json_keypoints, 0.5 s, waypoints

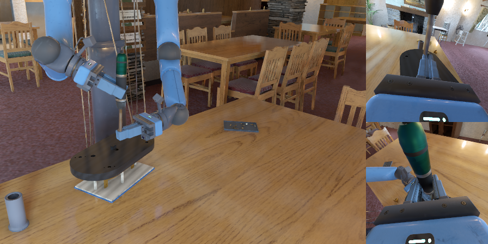R 597 -130 292, 38 79 -48, 90 -43 0, 30. L 585 -132 152, 26 -96 -6, -97 -26 1, 2. Base. Camera 1478 -372 573, -83 41 -38, 43 90 3
{"right": {"points": [551.1, -225.5, 348.6, 574.0, -119.5, 291.5, 619.1, -141.0, 291.6]}, "left": {"points": [554.1, -16.8, 159.0, 574.8, -135.2, 151.9, 595.8, -129.6, 151.7]}, "base": [0.0, 0.0, 0.000]}

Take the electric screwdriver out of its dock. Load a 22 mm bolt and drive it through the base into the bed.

{"right": {"points": [547.7, -229.5, 354.0, 584.1, -129.8, 297.1, 602.4, -138.5, 297.2]}, "left": {"points": [553.8, -16.5, 159.3, 575.4, -134.7, 152.2, 594.7, -129.5, 152.0]}, "base": [-0.1, 0.1, 0.000]}
